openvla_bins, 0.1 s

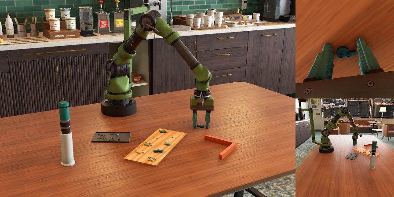R 227 113 1618, 0 95 30, -100 -1 4, 43. Camera 605, 0 -95 -30

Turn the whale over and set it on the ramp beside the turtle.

127 128 128 128 128 128 105
